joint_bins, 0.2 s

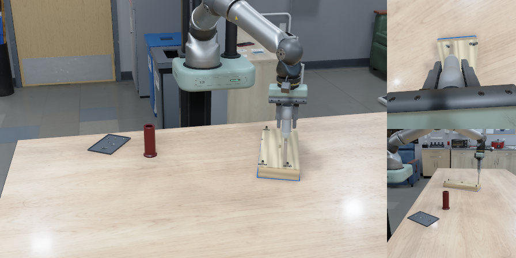R joints 7 61 38 59 -34 68 47, 710 122 187, 1 3 -100, -35 -93 -3, 35. Torso joints 564. Base. Camera 2040 -420 771, -90 17 -39, 19 98 0

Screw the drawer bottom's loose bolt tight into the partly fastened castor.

123 130 125 121 126 134 130 58 128 128 128 128
